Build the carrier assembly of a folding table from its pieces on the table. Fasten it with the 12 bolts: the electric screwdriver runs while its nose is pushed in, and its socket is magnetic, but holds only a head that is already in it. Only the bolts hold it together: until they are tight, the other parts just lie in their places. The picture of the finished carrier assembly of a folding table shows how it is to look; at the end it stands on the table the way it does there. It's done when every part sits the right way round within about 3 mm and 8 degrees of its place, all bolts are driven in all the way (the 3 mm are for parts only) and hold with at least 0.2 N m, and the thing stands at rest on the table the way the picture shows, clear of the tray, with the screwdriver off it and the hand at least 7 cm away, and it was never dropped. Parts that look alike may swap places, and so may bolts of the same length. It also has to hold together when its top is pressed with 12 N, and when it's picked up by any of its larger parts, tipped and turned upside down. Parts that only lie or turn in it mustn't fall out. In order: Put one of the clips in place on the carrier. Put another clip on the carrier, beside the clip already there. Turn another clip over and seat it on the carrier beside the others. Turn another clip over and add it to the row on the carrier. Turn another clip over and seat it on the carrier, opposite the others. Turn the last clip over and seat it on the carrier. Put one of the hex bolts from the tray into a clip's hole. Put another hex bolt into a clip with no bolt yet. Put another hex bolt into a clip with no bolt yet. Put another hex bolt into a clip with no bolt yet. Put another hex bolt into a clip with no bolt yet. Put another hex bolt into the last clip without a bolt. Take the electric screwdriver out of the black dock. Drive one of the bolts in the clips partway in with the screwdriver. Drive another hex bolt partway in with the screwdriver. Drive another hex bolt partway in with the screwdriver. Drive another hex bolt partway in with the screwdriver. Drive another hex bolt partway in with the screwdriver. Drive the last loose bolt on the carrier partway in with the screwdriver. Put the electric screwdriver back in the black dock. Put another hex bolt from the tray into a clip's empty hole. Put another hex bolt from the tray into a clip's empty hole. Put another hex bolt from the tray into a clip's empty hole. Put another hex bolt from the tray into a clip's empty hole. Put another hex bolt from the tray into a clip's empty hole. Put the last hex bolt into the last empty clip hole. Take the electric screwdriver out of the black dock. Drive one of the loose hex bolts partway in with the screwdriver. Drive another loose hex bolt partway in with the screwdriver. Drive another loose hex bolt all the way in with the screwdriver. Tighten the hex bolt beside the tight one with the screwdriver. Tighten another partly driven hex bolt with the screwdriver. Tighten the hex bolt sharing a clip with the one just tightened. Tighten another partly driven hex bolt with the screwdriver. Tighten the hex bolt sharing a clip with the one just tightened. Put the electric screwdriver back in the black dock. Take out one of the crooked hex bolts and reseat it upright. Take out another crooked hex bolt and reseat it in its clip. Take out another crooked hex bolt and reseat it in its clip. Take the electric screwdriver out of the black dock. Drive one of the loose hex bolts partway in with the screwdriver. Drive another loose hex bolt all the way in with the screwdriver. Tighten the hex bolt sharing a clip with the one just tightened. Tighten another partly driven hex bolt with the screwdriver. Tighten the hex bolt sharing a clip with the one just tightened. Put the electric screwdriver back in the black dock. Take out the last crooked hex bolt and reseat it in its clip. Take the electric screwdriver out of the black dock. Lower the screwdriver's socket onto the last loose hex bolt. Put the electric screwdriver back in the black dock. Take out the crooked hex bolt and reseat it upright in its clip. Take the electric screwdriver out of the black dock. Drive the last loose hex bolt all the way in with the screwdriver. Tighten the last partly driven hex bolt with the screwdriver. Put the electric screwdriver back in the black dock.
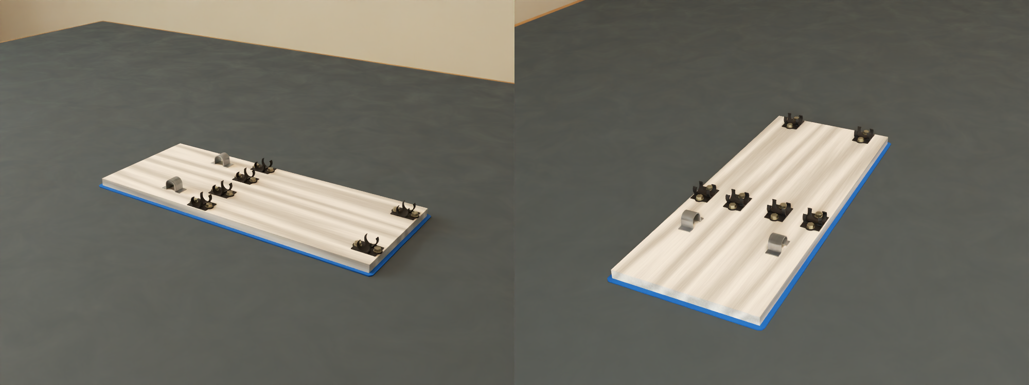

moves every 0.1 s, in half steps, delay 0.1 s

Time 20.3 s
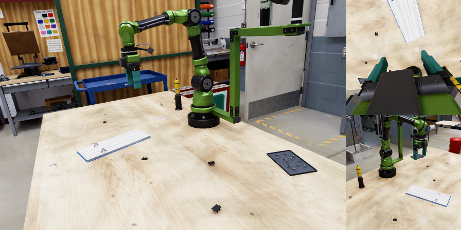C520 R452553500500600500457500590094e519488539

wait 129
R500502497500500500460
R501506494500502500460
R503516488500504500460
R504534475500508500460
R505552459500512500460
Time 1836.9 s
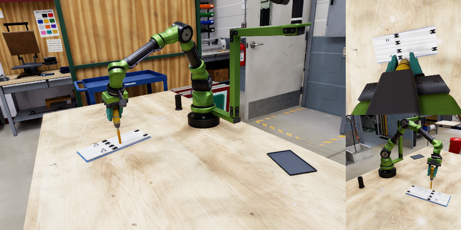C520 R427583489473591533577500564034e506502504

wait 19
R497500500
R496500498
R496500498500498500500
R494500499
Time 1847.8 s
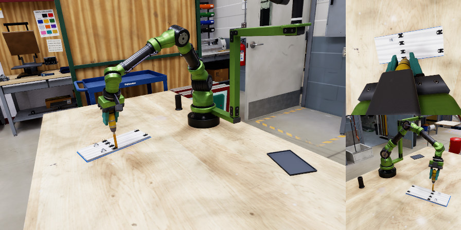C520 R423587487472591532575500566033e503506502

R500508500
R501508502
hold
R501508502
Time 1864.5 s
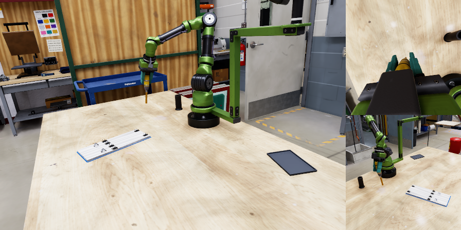C520 R457566586475592530593514534033e547493570

R564486568503530490500
R567484562504532492500
R571484560504534492500e525504487
R571484557506534491500
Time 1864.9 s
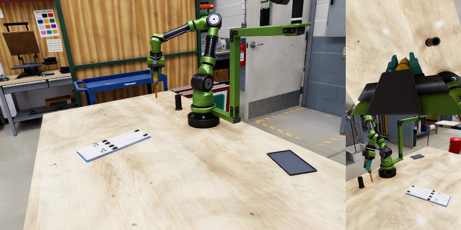C520 R471563600489592536599507512033e553495568

R571484557506536491500
R567486552507534493500
R562488544505530494500e511500485
R548492532504522495500
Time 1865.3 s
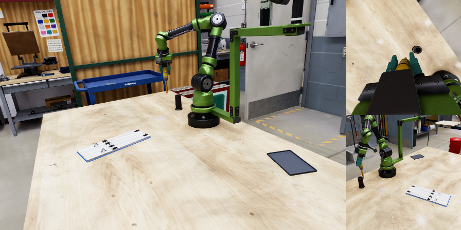C520 R486560612504591541599501488033e557494564

R527500520503514498500
R513510511502508499500
R505512504
R500510500
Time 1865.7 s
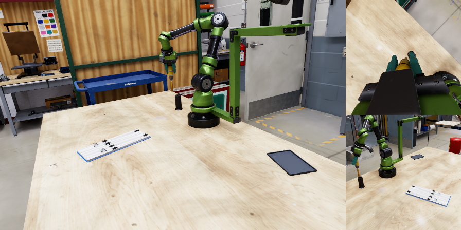C520 R491561616509591541598500478033e557494563

hold
hold
hold
hold
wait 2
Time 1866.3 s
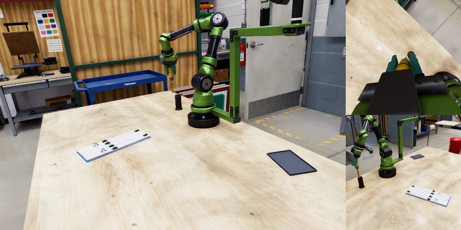C520 R491562616509591541598500478033e556494563

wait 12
R504498499
R512500499
R518500497
R524500495
R528500494
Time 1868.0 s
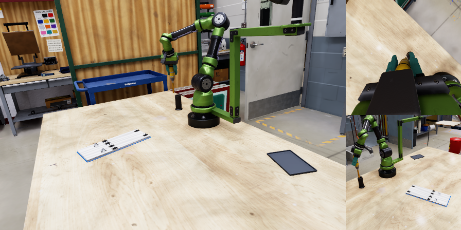C520 R494562616509591541598500478033e560496563

R525502494
R519502496
R510506497
R506514498
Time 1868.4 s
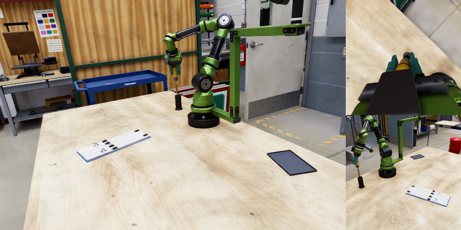C520 R499563615509591541598500478033e565497562

R502528499e500504510
R500542500
R500550500
R500554500
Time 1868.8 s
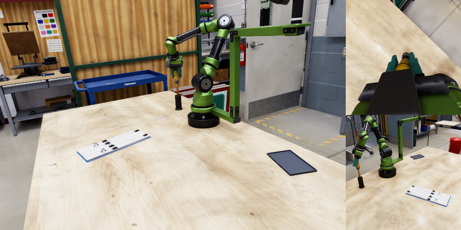C520 R499570614509591541598500478033e563497564

R499552498
R499544498e485498513
R500532500
R502522499
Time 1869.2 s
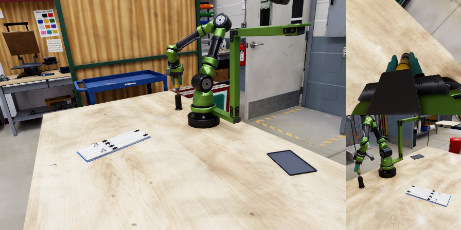C520 R499581614509591541598500478033e560496566

R500514500
R500510500
R500510500
R502512499
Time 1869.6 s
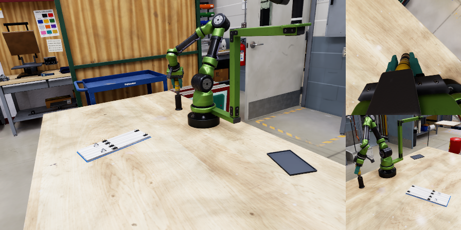C520 R499584615509591541598500478033e558496566

R500514500
R500514500
R499512498
R500510500
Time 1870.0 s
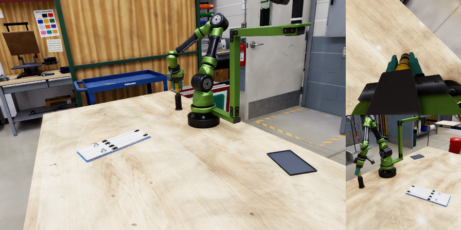C520 R499587614509591541598500478033e556495567

R500506500
hold
R501502502
hold
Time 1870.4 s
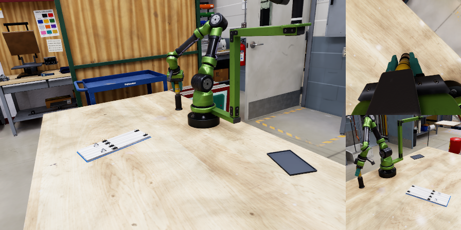C520 R499588614509591541598500478033e556495567

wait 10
R501502502502500499519
hold
hold
hold
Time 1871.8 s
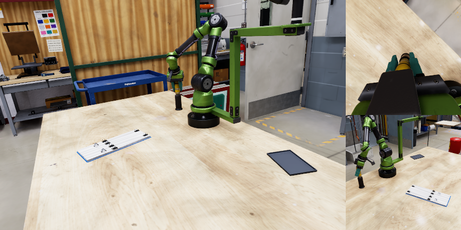C520 R499588614509591541598500478047e555495567

hold
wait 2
R500496500
R499492496
R499480491
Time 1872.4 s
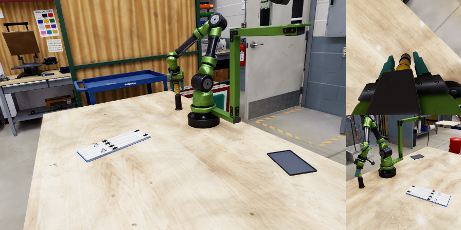C520 R499588614510590542598500478052e556495567

R497468485
R496454481e531510492
R495446476
R495442476
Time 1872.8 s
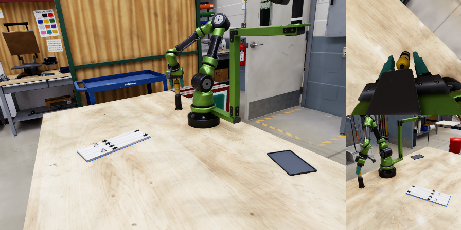C520 R498580611509590542598500478052e562497565

R495444476
R495452479
R495466484
R499482491
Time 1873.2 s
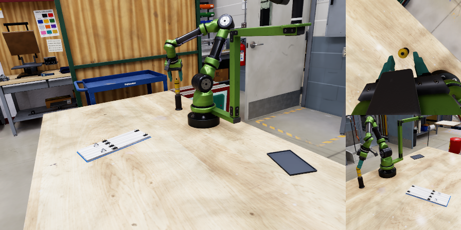C520 R497569606509590542598500478052e565498562

hold
R500500500
hold
hold
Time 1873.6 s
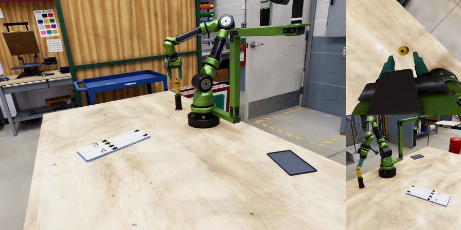C520 R497568605509591541598500478052e565498562

hold
hold
hold
hold
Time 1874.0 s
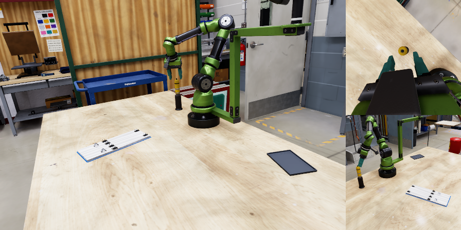C520 R497568605509591541598500478052e565498562

hold
hold
hold
hold
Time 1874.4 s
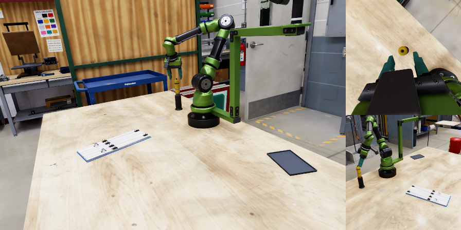C520 R497568605509591541598500478052e565498562

done
